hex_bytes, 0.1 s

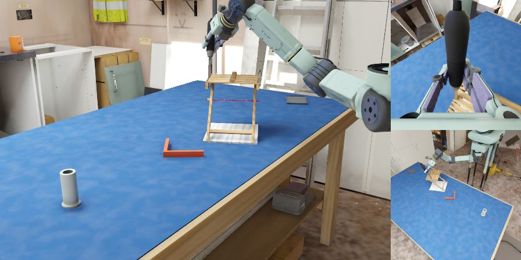R 52 209 1641, -41 63 66, 91 20 37, 28. Base. Camera 529, 0 32 95, 100 1 0

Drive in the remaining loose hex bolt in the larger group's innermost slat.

81C7FE7EF800800800FE8800800800
